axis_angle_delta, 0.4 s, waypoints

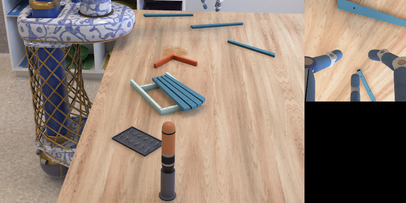R 590 175 139, -1 0 -100, 100 0 -1, 54, tips 0 -35 147, 30 18 147, -31 18 147. Base. Camera 483 -2168 903, -7 87 -48, 100 8 0

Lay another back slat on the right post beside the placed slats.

position: 2.5 11.1 -0.1; rotation: 0.00 -0.01 -1.00 14.6; gripper: 5.4; thumb: 0.0 0.0 0.0; index: 0.0 0.0 0.0; middle: -0.1 0.1 -0.1
base: 0.0 0.0 0.0
